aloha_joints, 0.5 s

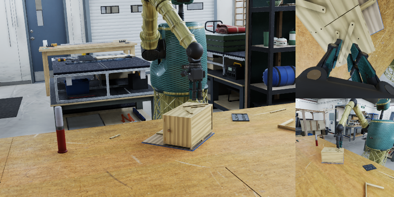R joints 137 4 22 98 -24 -45 -66, 766 -61 212, 0 0 -100, -99 -15 0, 26. Torso joints 612. Base. Camera 2546 -441 626, -97 7 -22, 8 100 -5
[2.396, 0.064, 0.379, 1.703, -0.427, -0.783, -1.160, 0.23, 0.612, 0.000, 0.000, 0.000]

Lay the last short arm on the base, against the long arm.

[2.408, 0.070, 0.380, 1.698, -0.416, -0.809, -1.155, 0.23, 0.612, 0.000, 0.000, 0.000]
